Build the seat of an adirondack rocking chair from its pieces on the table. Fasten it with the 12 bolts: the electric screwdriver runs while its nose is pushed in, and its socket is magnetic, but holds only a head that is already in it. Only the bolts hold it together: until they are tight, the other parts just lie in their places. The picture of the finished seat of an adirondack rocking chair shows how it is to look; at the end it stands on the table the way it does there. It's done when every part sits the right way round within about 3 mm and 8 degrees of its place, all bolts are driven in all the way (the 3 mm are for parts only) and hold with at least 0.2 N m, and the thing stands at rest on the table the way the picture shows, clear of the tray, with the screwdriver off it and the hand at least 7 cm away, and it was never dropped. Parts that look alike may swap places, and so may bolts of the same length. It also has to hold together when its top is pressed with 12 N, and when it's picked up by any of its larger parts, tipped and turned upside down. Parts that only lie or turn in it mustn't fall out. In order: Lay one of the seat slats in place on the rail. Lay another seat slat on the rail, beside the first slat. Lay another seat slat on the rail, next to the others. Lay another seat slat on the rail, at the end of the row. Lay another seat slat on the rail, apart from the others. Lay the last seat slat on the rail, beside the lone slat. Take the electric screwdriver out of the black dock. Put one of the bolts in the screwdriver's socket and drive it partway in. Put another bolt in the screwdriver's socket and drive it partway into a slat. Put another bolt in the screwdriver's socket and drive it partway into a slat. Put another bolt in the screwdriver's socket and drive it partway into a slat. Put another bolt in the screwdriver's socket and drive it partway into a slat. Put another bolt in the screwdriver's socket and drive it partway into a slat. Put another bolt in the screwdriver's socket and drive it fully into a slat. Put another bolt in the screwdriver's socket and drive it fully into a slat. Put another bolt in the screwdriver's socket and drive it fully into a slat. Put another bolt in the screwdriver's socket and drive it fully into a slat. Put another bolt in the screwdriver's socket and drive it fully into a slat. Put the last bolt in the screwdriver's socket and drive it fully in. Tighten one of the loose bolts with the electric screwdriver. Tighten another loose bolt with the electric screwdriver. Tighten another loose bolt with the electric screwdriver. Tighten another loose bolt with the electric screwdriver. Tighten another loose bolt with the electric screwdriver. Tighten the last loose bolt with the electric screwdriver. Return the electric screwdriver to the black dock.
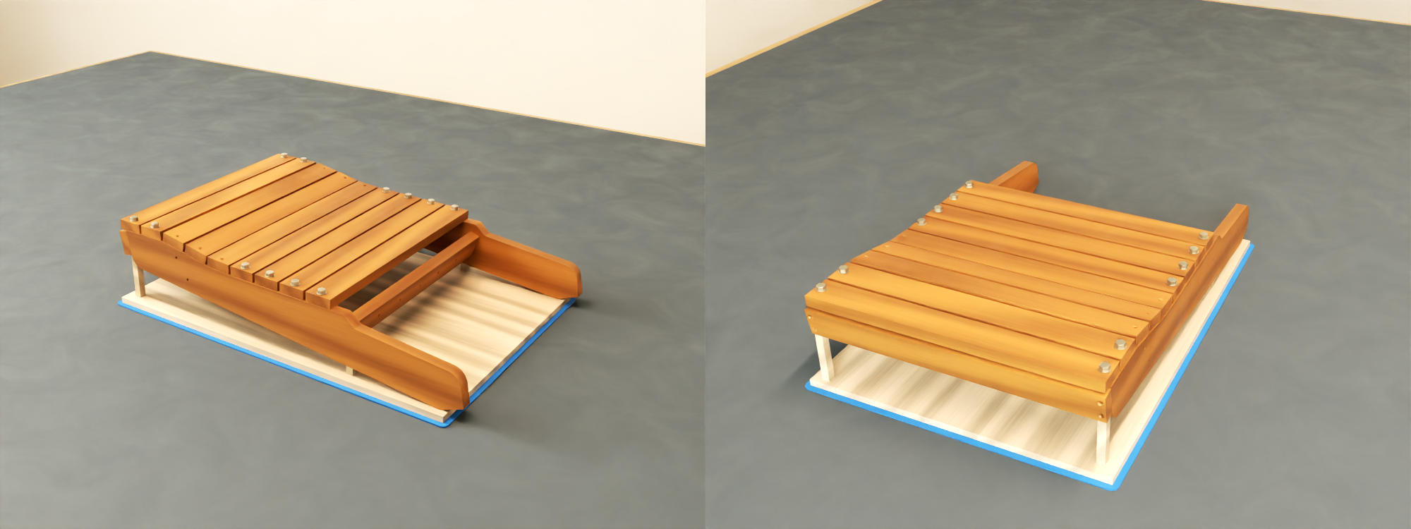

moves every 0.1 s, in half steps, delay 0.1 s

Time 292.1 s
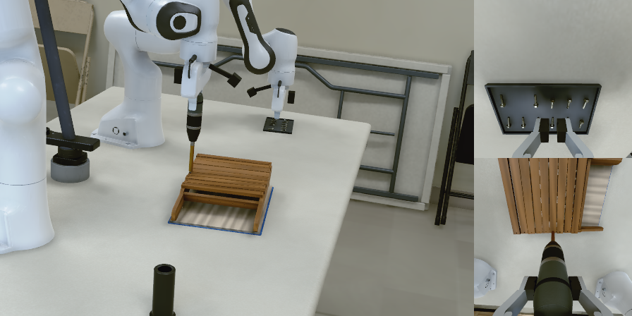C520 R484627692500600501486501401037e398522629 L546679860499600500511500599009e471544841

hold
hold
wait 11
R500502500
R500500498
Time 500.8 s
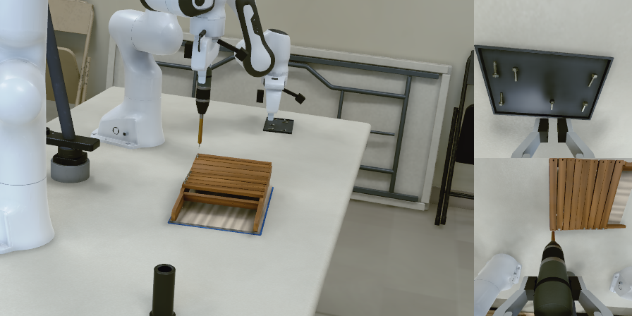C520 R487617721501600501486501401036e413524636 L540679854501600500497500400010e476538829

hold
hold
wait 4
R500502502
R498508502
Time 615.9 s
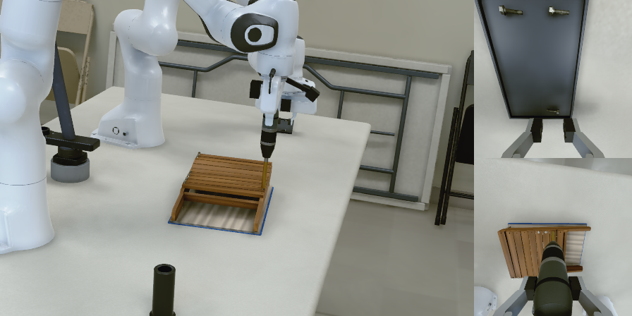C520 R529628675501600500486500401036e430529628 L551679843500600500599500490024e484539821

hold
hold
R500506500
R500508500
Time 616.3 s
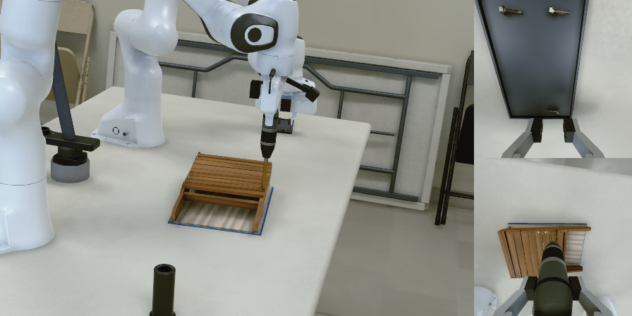C520 R529628675501600500486500401036e430529628 L551679843500600500599500490024e484539821

hold
hold
hold
hold
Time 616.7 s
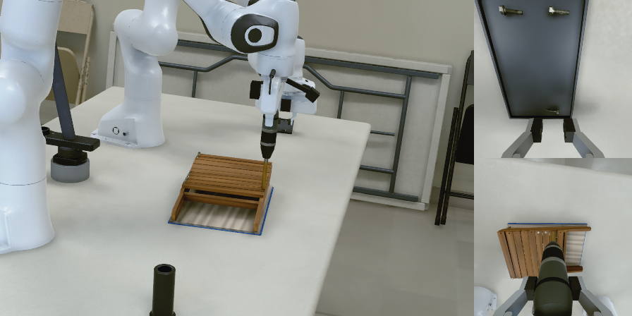C520 R529628675500600500486500401036e430529628 L551679843500600500599500490024e484539821

hold
hold
R500506500
hold
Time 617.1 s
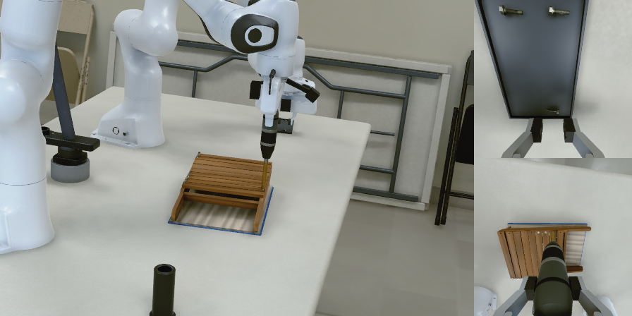C520 R529628675501600500486500401036e430529628 L551679843500600500599500490024e484539821

hold
R498506500
hold
R500506500
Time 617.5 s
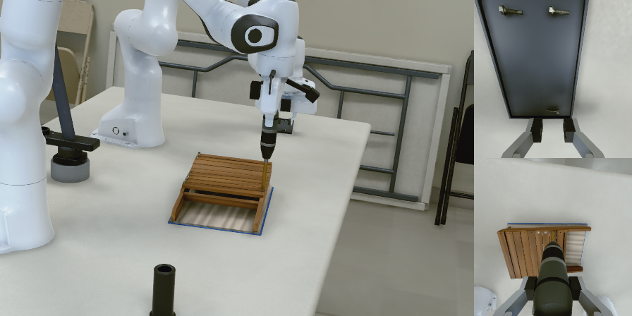C520 R529628675501600500486501401036e430529628 L551679843500600500599500490024e484539821

hold
R500506500
hold
R498506500
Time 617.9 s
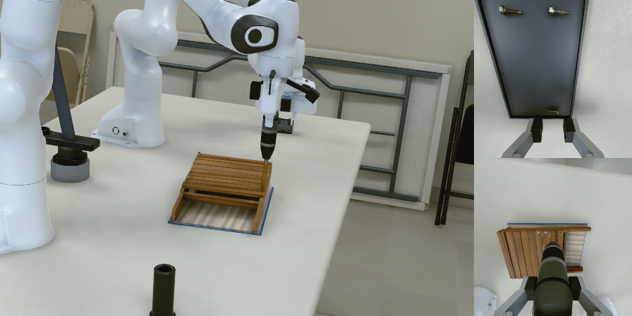C520 R529628675500600500486500401036e430529628 L551679843500600500599500490024e484539821

hold
R500506500
hold
R500508500
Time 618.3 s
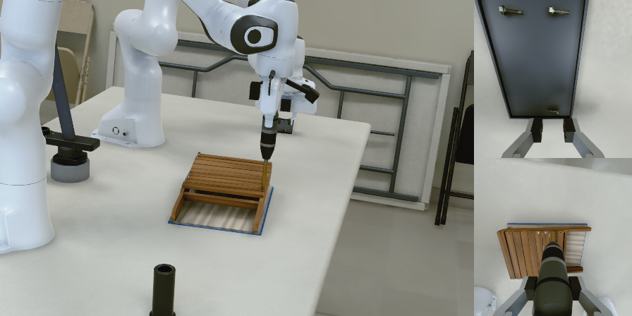C520 R529628675501600500486500401036e430529628 L551679843500600500599500490024e484539821

hold
hold
hold
hold
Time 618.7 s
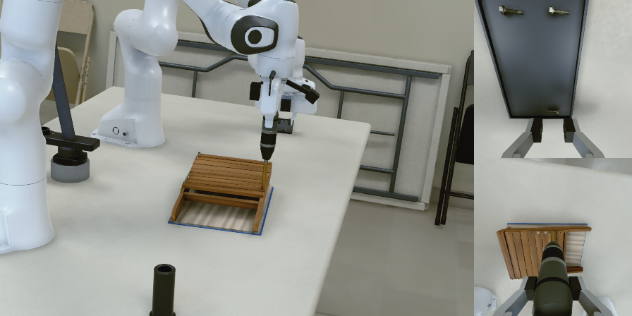C520 R529629675500600500487500401036e430529628 L551679843500600500599500490024e484539821

hold
hold
hold
hold
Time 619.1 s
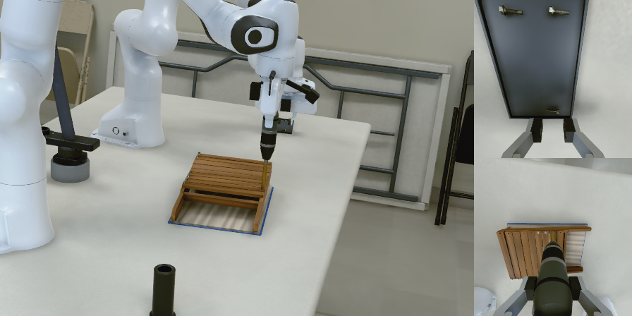C520 R529629675500600500487500401036e430529628 L551679843500600500599500490024e484539821

R500502500
R500496500
R500496500
hold
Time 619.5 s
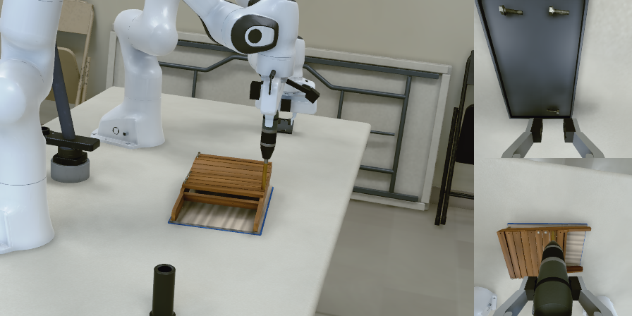C520 R529628675500600500487500401036e430529628 L551679843500600500599500490024e484539821

hold
hold
hold
hold
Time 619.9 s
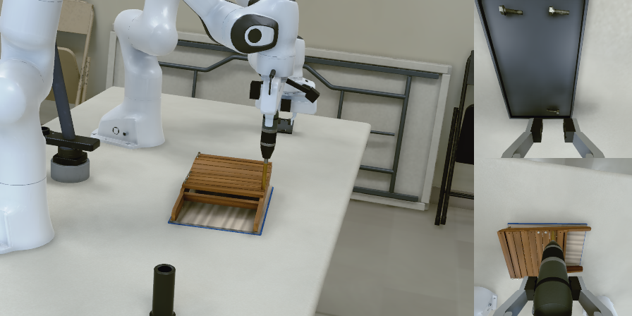C520 R529628675500600500486501401036e430529628 L551679843500600500599500490024e484539821

hold
hold
hold
hold
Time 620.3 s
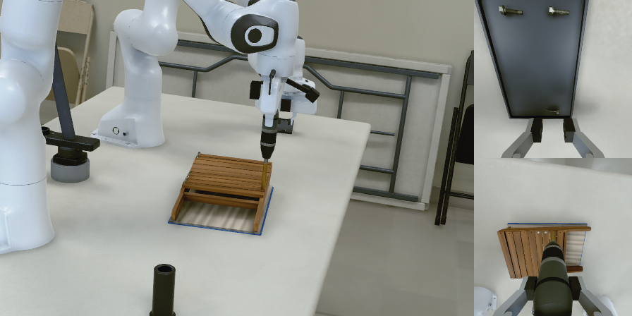C520 R529628675500600500486501401036e430529628 L551679843500600500599500490024e484539821

hold
hold
hold
hold
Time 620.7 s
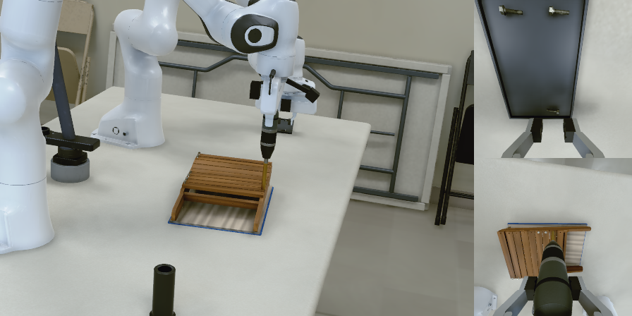C520 R529628675500600500486501401036e430529628 L551679843500600500599500490024e484539821

hold
hold
hold
hold
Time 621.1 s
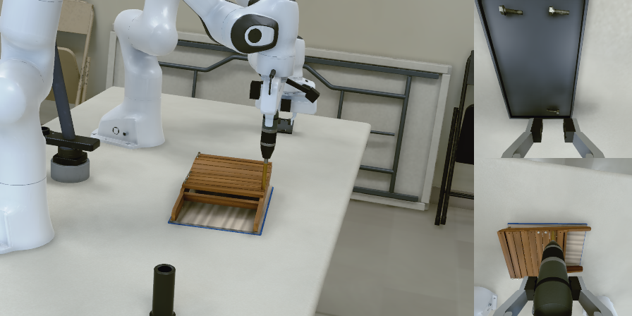C520 R529628675500600500486501401036e430529628 L551679843500600500599500490024e484539821

hold
hold
hold
hold
hold
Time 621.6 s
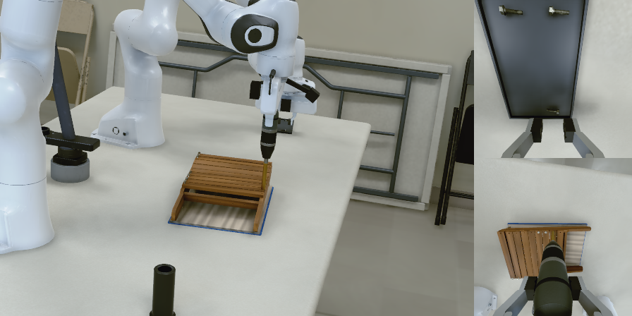C520 R529628675500600500486501401036e430529628 L551679843500600500599500490024e484539821

hold
hold
hold
hold
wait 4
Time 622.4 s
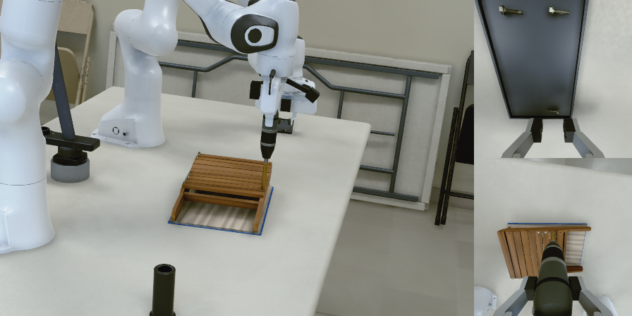C520 R529628675500600500486501401036e430529628 L551679843500600500599500490024e484539821

hold
hold
hold
hold
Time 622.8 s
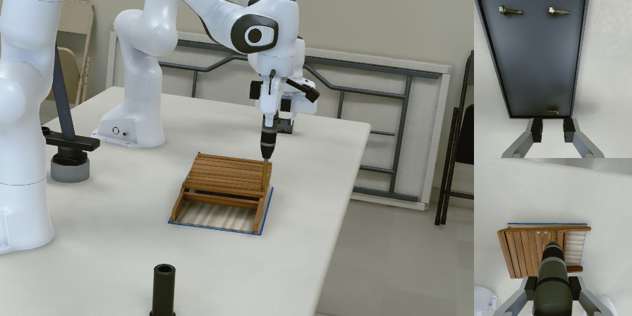C520 R529628675500600500486501401036e430529628 L551679843500600500599500490024e484539821

hold
hold
hold
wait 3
L500500500500502500500
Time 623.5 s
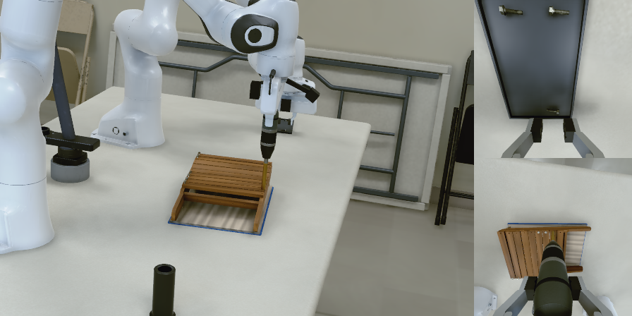C520 R529628675500600500486501401036e430529628 L551679843500600500599500490024e484539821

L500504500500514500500
L500512502500530500500
L498518502500540500500
L498520502500538500500
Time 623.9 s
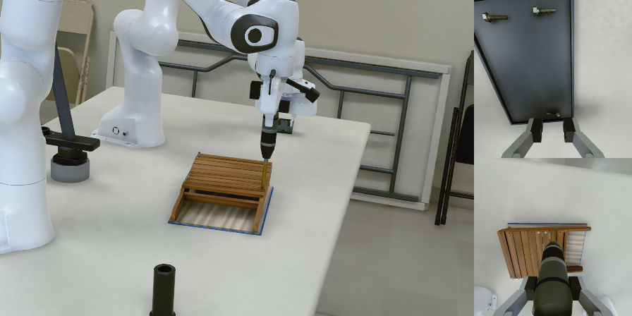C520 R529628675500600500486501401036e430529628 L551681843500600500597500475024e484540822

L500518500500524500500
L500514500500510500500
L502508500
L500506500
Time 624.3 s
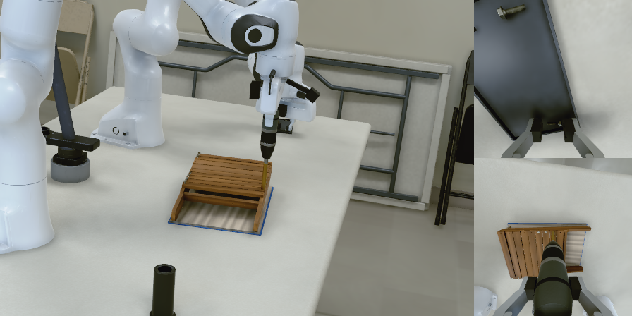C520 R529628675500600500486501401036e430529628 L551685843500600500591500459024e486543825

hold
L500502500500500500497
L500500500500500500496
L500500500500500500508
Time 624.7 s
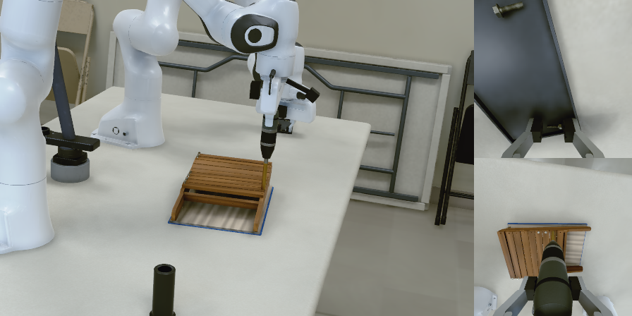C520 R529628675500600500486501401036e430529628 L551685843500600500591500460023e486543825

L500500500500500500497
L500500500
hold
L500500500500500500497
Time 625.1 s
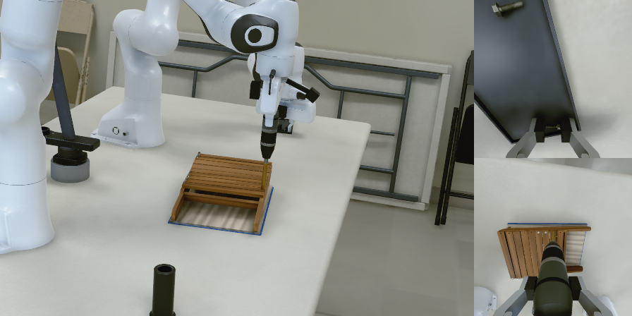C520 R529628675500600500486501401036e430529628 L551685843500600500591500460018e486543825

L500500500
hold
hold
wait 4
L500500502
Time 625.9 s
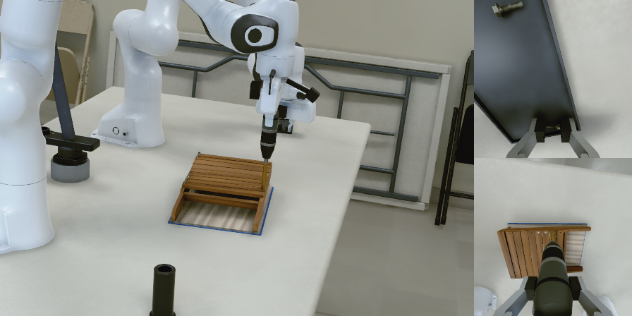C520 R529628675500600500486501401036e430529628 L551685843500600500591500460017e486543825

L500498506
L500498508
L500500508
L500500506
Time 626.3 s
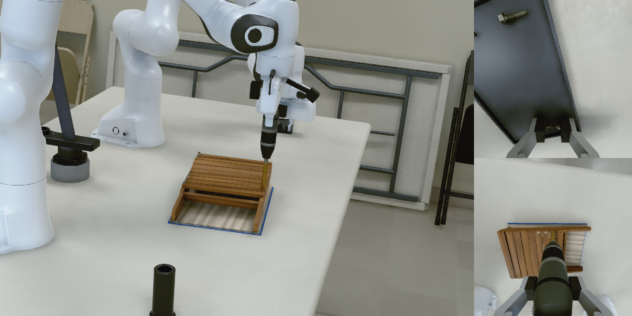C520 R529628675500600500486501401036e430529628 L551685844500600500591500460017e486543826

hold
L502500500500500498505
L500500500
hold
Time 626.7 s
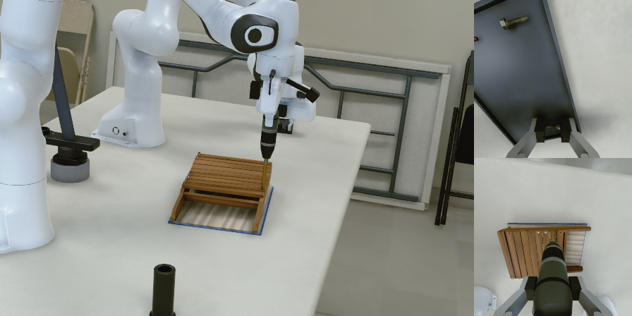C520 R529628675500600500486501401036e430529628 L552685845501600500591499460017e486543826

hold
hold
hold
hold
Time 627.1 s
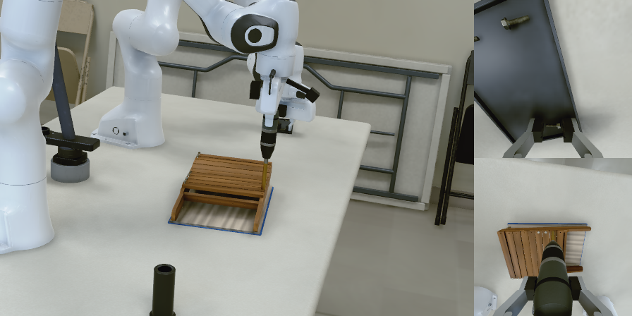C520 R529628675500600500486501401036e430529628 L551685845501600500591499460022e486543826

hold
hold
L500500500500500500497
L500494500500504500496
L500484500500510500508
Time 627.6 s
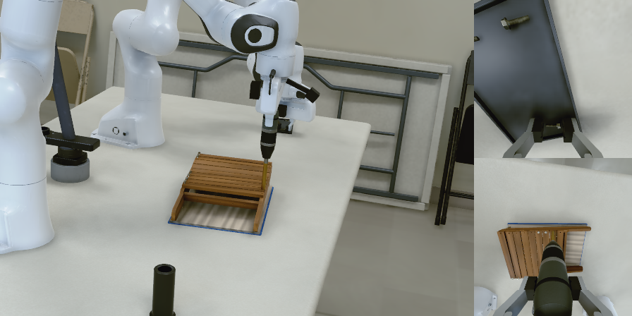C520 R529628675500600500486501401036e430529628 L551685845501600500591499459022e486543826

L498484500500528500497
L496492498500552500500
L496496498500572502500
L496494498500584500497
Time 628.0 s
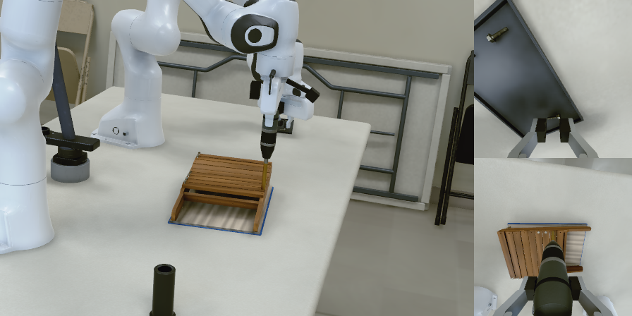C520 R529628675500600500486501401036e430529628 L551682845501600501576500435015e483542827

L496494498498588500500
L496496498498586500497
L498496500498572500500
L496498500500556500500
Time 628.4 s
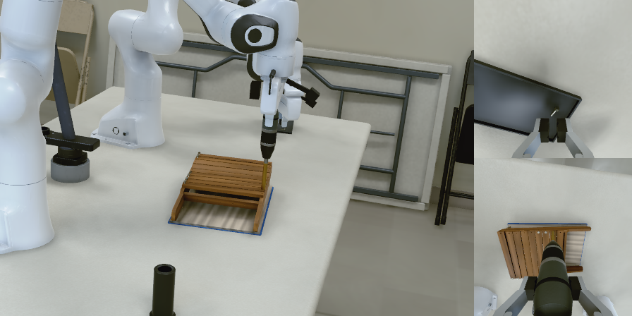C520 R529628675500600501486501401036e430529628 L550681844501600500520500402009e480542831

L498498500500538500500
L498498500500524500500
L498498500498514500500
L500498500498510500500
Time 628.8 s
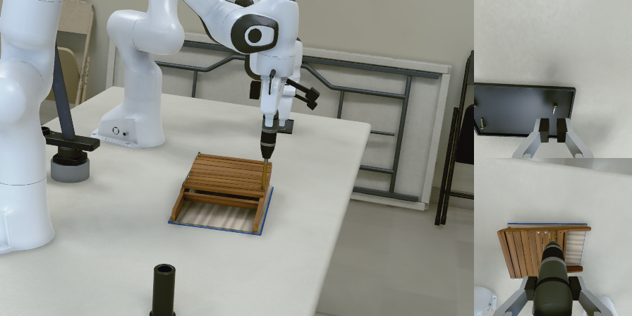C520 R529628675500600500486500401036e430529628 L550681844501600500493500400009e478542834

L500500500
hold
hold
hold
hold
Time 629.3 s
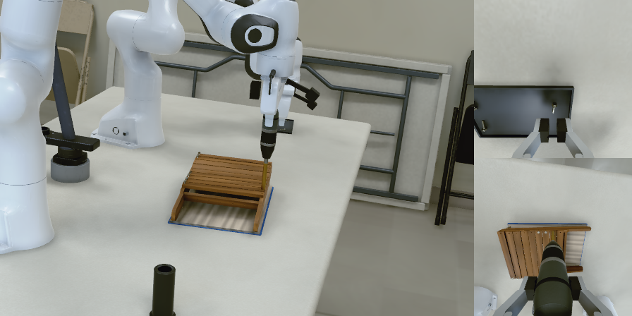C520 R529628675500600500486501401036e430529628 L550680844501600500490500401009e477542834

hold
hold
hold
hold
hold
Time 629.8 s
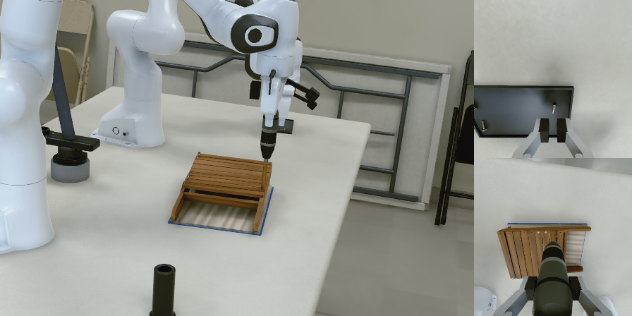C520 R529628675500600501486501401036e430529628 L550681844501600500490500401009e477542834

L498506498
L494512498
L494516498
L498516498
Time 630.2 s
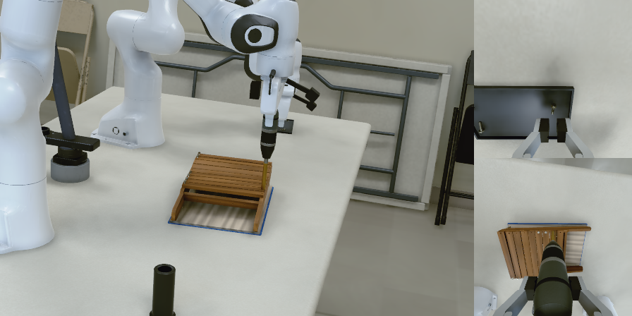C520 R529628675500600500486501401036e430529628 L549682844500600500490500401009e478543835

L500514498
L500510502
L500506502
L500504500
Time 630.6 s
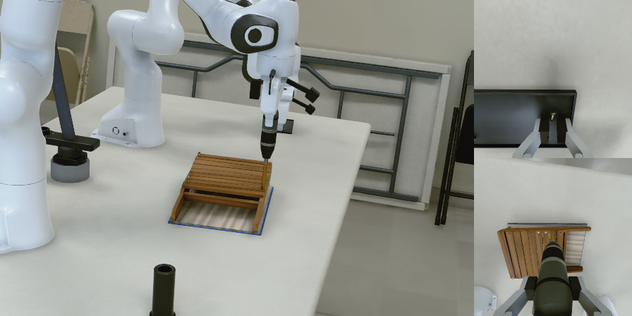C520 R529628675500600500486501401036e430529628 L549685844500600500490500401009e479544836

hold
L502500500
L502500500500500500491
hold
